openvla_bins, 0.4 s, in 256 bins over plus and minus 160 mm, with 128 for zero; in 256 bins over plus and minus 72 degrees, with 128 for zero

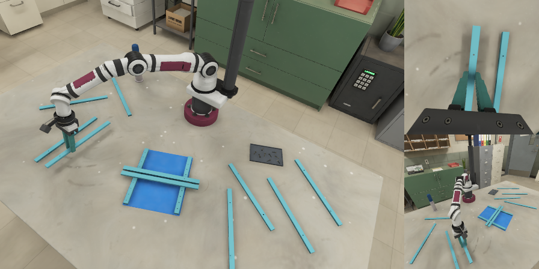R -535 53 1036, -19 75 63, -82 -48 32, 17. Camera 902, 9 -65 -75

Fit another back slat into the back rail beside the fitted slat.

169 131 109 129 116 113 1
